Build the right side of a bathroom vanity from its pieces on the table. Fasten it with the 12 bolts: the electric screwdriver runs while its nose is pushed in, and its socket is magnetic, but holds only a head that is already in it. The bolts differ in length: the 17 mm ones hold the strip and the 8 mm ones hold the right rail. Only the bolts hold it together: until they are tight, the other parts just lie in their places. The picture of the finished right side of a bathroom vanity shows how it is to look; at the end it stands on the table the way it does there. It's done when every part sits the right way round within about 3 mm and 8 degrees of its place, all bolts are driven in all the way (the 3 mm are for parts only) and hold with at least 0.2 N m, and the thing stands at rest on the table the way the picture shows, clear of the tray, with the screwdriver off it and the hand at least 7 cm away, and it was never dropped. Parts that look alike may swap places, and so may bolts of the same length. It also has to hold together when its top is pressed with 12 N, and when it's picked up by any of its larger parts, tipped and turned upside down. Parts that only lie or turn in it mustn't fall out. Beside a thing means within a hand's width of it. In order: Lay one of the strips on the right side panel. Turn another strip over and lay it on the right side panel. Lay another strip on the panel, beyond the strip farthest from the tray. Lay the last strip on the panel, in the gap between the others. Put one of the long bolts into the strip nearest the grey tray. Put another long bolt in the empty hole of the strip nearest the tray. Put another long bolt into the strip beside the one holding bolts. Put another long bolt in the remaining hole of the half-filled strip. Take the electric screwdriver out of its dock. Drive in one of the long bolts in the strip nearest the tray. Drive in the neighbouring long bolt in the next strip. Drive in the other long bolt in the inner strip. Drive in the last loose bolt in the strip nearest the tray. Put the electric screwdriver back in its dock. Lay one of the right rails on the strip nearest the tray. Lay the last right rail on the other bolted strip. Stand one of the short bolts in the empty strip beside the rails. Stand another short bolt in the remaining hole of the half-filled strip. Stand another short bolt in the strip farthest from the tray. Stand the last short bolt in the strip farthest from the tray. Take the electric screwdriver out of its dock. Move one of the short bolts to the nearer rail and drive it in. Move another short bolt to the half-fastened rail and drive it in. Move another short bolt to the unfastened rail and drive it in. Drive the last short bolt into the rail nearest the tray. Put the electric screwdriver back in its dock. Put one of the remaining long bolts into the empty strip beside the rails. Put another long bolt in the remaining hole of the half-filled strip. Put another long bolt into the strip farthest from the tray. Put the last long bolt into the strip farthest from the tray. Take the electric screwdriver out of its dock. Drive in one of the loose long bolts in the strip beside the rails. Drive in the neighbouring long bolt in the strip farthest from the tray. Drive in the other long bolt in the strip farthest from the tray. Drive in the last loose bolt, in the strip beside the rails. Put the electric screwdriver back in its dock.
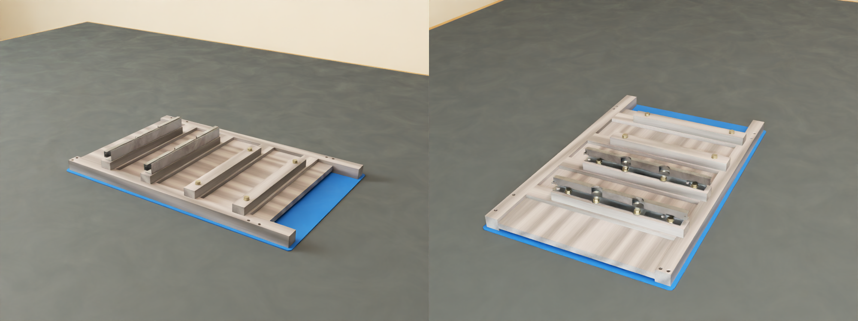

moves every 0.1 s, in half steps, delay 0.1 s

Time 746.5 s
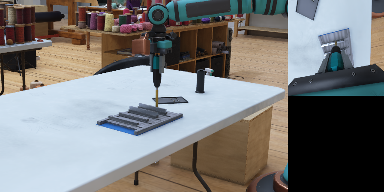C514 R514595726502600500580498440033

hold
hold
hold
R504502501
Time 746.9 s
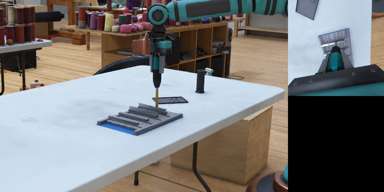C514 R514595726502600500580498440033

hold
R502494500
R502494500
hold
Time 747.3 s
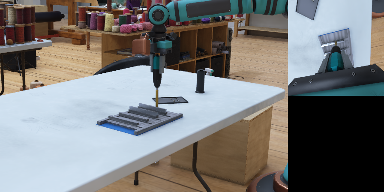C514 R514594726502600500580499440033

hold
hold
hold
hold
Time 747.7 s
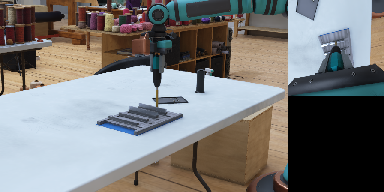C514 R514594726502600500580499440033

hold
hold
hold
hold
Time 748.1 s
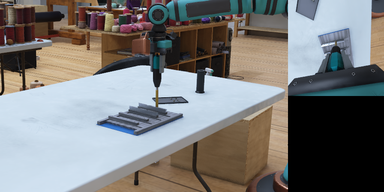C514 R514594726502600500580499440033

hold
hold
hold
hold
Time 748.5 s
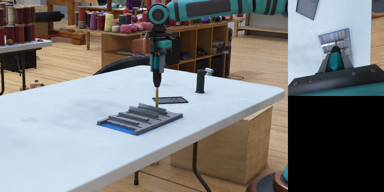C514 R514594726502600500580499440033

hold
R502496502500500502500
R502496502500496502500
R502494500500494502500
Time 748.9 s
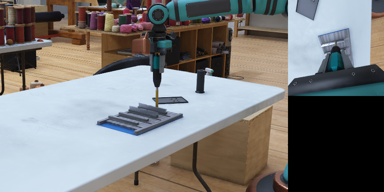C514 R514594726502600500580498440033

R502490500
R502486500
R502480500500498502500
R504478501
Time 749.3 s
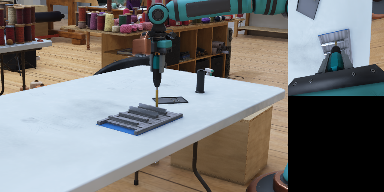C514 R514594726502600500581498442033

R504482501
hold
hold
hold
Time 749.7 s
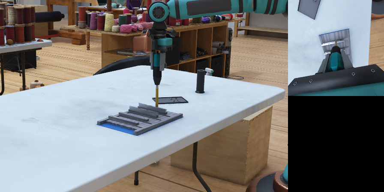C514 R514592726501600500582499442033

hold
hold
hold
hold
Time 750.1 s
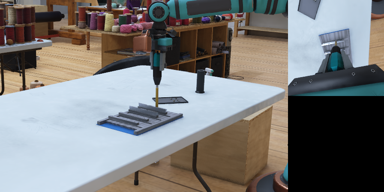C514 R514592726501600500582499442033

hold
hold
hold
hold
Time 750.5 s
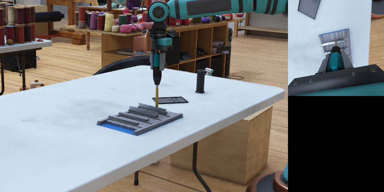C514 R514592726501600500582499442033

hold
hold
hold
hold
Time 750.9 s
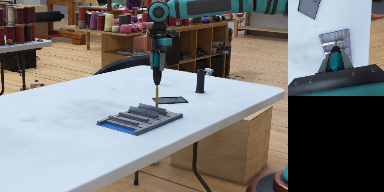C514 R514592726501600500582499442033

hold
hold
hold
hold
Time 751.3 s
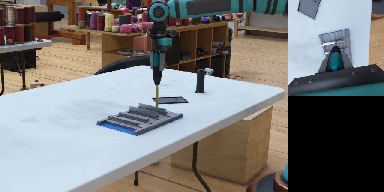C514 R514592726501600500582499442033

hold
hold
hold
hold
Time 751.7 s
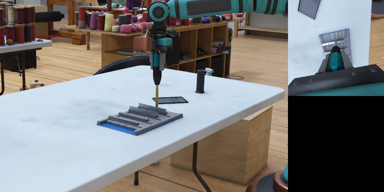C514 R514592726501600500582499442033

hold
hold
hold
hold
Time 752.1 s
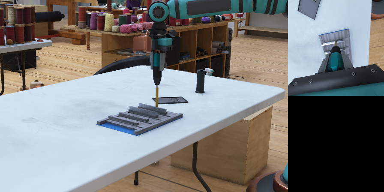C514 R514592726501600500582499442033

hold
hold
hold
hold
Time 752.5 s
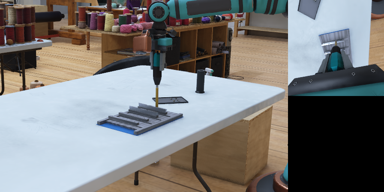C514 R514592726501600500582499442033

hold
hold
hold
hold
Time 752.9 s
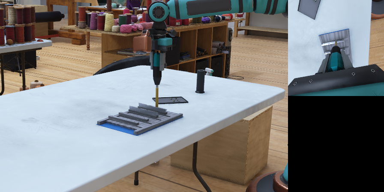C514 R514592726501600500582499442033

hold
hold
hold
hold
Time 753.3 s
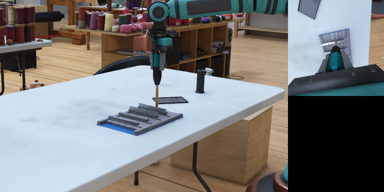C514 R514592726501600500582499442033

hold
hold
hold
hold
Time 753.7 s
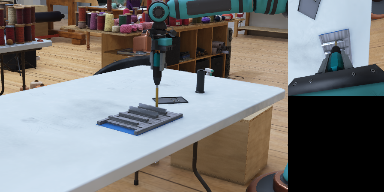C514 R514592726501600500582499442033

hold
hold
hold
hold
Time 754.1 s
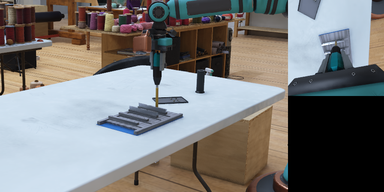C514 R514592726501600500582499442033

hold
hold
hold
hold
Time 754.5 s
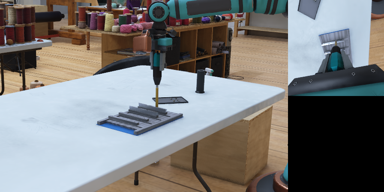C514 R514592726501600500582499442033

hold
hold
hold
R502490500
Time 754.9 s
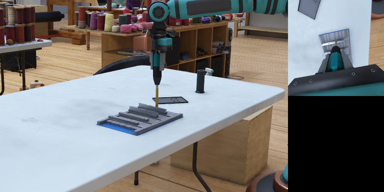C514 R514592726501600500582499442033

R502478500
R504460503
R507440509500502500500
R516430527500504500500
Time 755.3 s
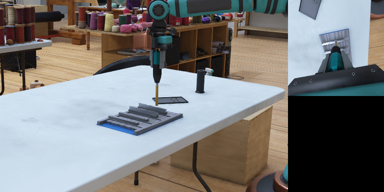C514 R514589726501600500582499442033

R534438558500510500500
R552452586500516500500
R565468611500520500500
R569476619500522500500
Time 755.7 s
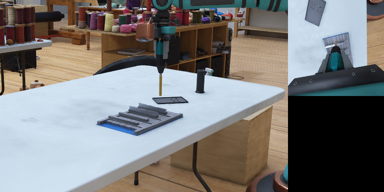C514 R519580735501600499578499438033

R573480624502522500500
R573480624502522500500
R572480626502522500500
R572478626500522500500
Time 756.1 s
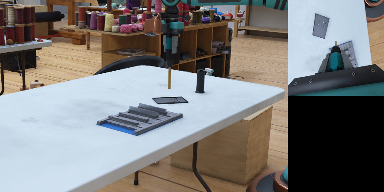C514 R530578754501600499570499429033

R572478626500522500500
R572476626502522500500
R572478626502522500500
R572478626502522500500
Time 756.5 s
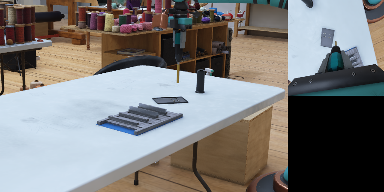C514 R540575774500600499561499421033

R572480626502522500500
R572478626502522498500
R572478626502522498500
R572478626500522498500
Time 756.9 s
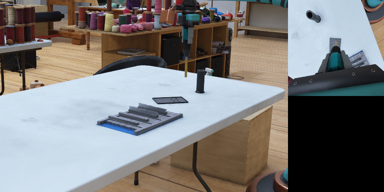C514 R551572793500600499551499414033

R572480626500522500500
R572480626500522500500
R573480624502522500500
R571482622502520500500
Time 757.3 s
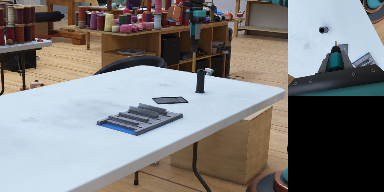C514 R561570813500600498541498409033

R568492617502520498500
R558512601502518498500
R540540571
R522566540
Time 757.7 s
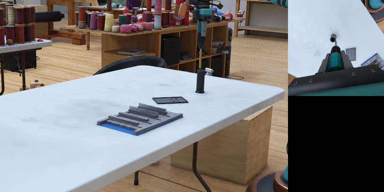C514 R571570831500600499531499405033

R510580516
R501586504
R502588498
R503588496
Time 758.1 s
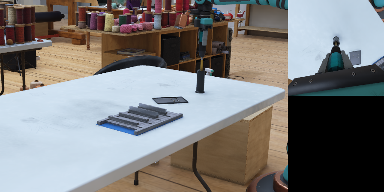C514 R572582834500600499529499404033

R503584496
R503572496
R501554496
R500534498
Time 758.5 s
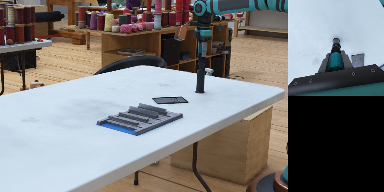C514 R573596834500600499529499404033

hold
hold
hold
hold
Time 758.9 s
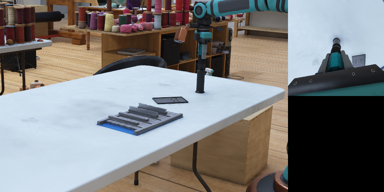C514 R573597834500600500529500404033

R500516498498500502500
hold
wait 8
R500518498498500500523
hold
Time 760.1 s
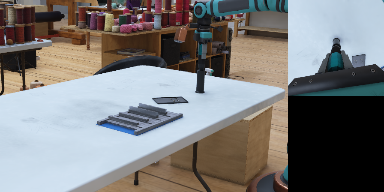C514 R573597834500600500529500404033

hold
R503496496500500502500
R503492496
R502484498
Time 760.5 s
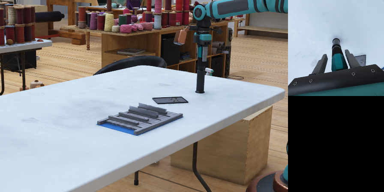C514 R572600834500600499529499404056

R502472498
R502448498
R502428498
R502412498
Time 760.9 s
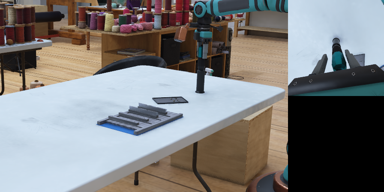C514 R573595834500600499529499404056

R502404498
R500408498
R500418498
R500438498
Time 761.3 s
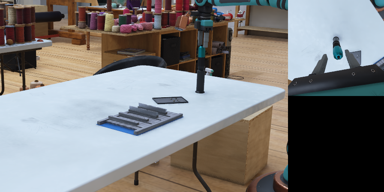C514 R573581834500600499529499404056

R500458498
R500476498
R500486498
hold
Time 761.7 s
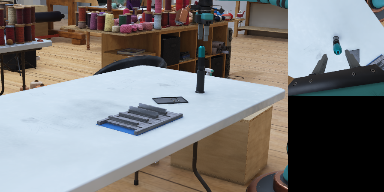C514 R573575834500600499529499404056

hold
hold
R502498498
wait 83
R499494496500502500503
R496484489499506504500
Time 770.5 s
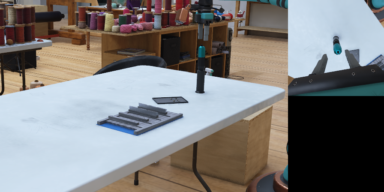C514 R573574834500600499529499404056

R487484478499516508491
R474504460497530518500
R458532439496544526492
R447556423497558534500
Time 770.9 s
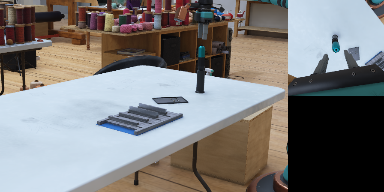C514 R571573831496600499523499403050

R440568414500566538494
R436576414506572541500
R436580414510572542495
R438582416514572542500
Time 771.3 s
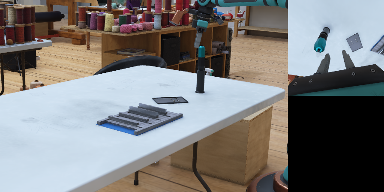C514 R562583820479598503490500401039

R441582421516570541495
R446580425519566537500
R450578430519562535495
R455574437518556531500
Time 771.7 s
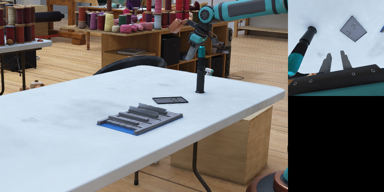C514 R553596808464591522452502412029

R458570441518552529500
R463566446517548525500
R467560451517542521500
R472554457516536516495
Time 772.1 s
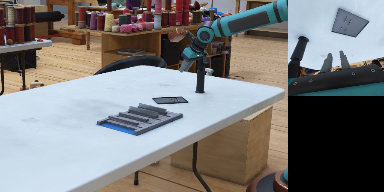C514 R546608799461582543428502431024

R476548460516534513500
R478550460516534513496
R474558456520540513500
R471568451522546513500
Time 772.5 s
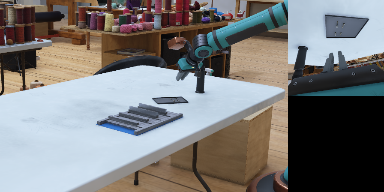C514 R542616793465574557415501447015

R471572451525544512500
R476574458521538509500
R484566471515526506500
R492556483510516503503
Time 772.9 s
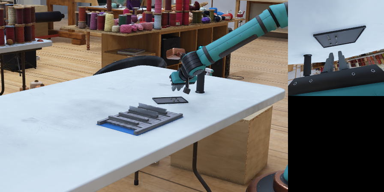C514 R537627786476564573405501468015

R499536494
R500518498502502500496
hold
hold
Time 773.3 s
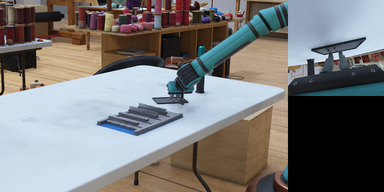C514 R536635784480560577403500474014

hold
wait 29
R502500498
R502504498
R503506496
